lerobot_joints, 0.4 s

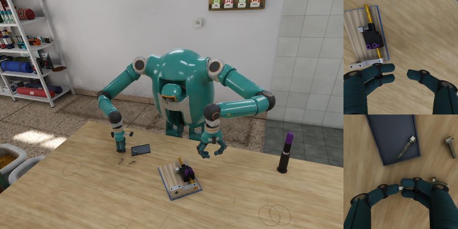R joints 38 54 -41 113 59 -94 31, 380 -247 19, 0 0 -100, 93 38 0, 2, tips 0 -11 129, 12 8 130, -12 8 130. L joints 56 68 -37 107 81 -100 -14, 439 309 173, 0 0 -100, -50 87 0, 22, tips 0 20 129, 12 -19 131, -12 -19 131. Torso joints 478. Base. Camera 1220 502 906, -77 -37 -53, -38 92 -9
{"right_j1.pos": 37.9, "right_j2.pos": 53.8, "right_j3.pos": -40.8, "right_j4.pos": 112.8, "right_j5.pos": 58.8, "right_j6.pos": -93.9, "right_j7.pos": 31.0, "right_grip.pos": 1, "right_thumb_x.pos": 0.0, "right_thumb_y.pos": -10.9, "right_thumb_z.pos": 129.0, "right_index_x.pos": 11.5, "right_index_y.pos": 7.9, "right_index_z.pos": 130.3, "right_middle_x.pos": -11.5, "right_middle_y.pos": 8.0, "right_middle_z.pos": 130.3, "left_j1.pos": 55.6, "left_j2.pos": 68.2, "left_j3.pos": -37.3, "left_j4.pos": 107.1, "left_j5.pos": 81.2, "left_j6.pos": -99.7, "left_j7.pos": -14.4, "left_grip.pos": 18, "left_thumb_x.pos": 0.0, "left_thumb_y.pos": 20.3, "left_thumb_z.pos": 129.4, "left_index_x.pos": 11.5, "left_index_y.pos": -19.0, "left_index_z.pos": 130.6, "left_middle_x.pos": -11.5, "left_middle_y.pos": -18.8, "left_middle_z.pos": 130.6, "t1.pos": 478.2, "forward.pos": 0.0, "left.pos": 0.0, "turn_left.pos": 0.0}

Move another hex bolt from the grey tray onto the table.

{"right_j1.pos": 36.7, "right_j2.pos": 53.2, "right_j3.pos": -41.1, "right_j4.pos": 111.4, "right_j5.pos": 57.1, "right_j6.pos": -92.3, "right_j7.pos": 32.0, "right_grip.pos": 0, "right_thumb_x.pos": 0.0, "right_thumb_y.pos": -9.6, "right_thumb_z.pos": 128.4, "right_index_x.pos": 11.5, "right_index_y.pos": 5.9, "right_index_z.pos": 129.3, "right_middle_x.pos": -11.5, "right_middle_y.pos": 7.2, "right_middle_z.pos": 130.0, "left_j1.pos": 55.6, "left_j2.pos": 68.2, "left_j3.pos": -37.3, "left_j4.pos": 107.0, "left_j5.pos": 81.2, "left_j6.pos": -99.7, "left_j7.pos": -14.4, "left_grip.pos": 17, "left_thumb_x.pos": 0.0, "left_thumb_y.pos": 20.3, "left_thumb_z.pos": 129.4, "left_index_x.pos": 11.5, "left_index_y.pos": -18.7, "left_index_z.pos": 130.4, "left_middle_x.pos": -11.5, "left_middle_y.pos": -18.9, "left_middle_z.pos": 130.5, "t1.pos": 478.2, "forward.pos": 0.0, "left.pos": 0.0, "turn_left.pos": 0.0}
